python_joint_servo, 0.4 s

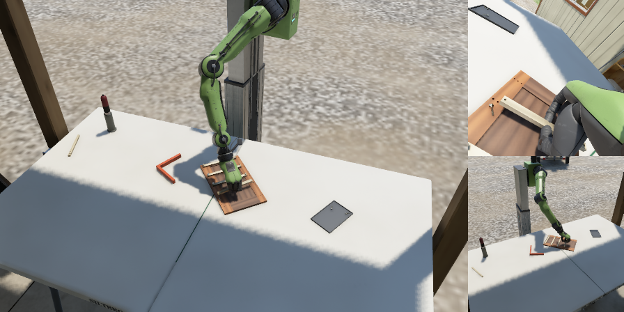R joints -45 56 64 -1 87, 157 -632 23, -1 1 -100, 77 -64 -1, 0, tips 17 37 106, 20 52 108, 7 44 65, -10 42 57. Torso joints 820. Base. Camera 708 -1655 1197, -36 67 -65, 88 47 -1
arm.servo_j([-0.784, 0.982, 1.112, -0.010, 1.516])
arm.gripper.move(0.000)
arm.move_thumb(0.017, 0.037, 0.106)
arm.move_index(0.020, 0.052, 0.108)
arm.move_middle(0.007, 0.044, 0.065)
arm.move_ring(-0.010, 0.042, 0.057)
torso.move(0.820)
base.move(0.000, 0.000, 0.000)

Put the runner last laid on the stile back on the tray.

arm.servo_j([-0.820, 1.013, 1.143, -0.017, 1.561])
arm.move_thumb(0.018, 0.040, 0.105)
arm.move_index(0.020, 0.048, 0.106)
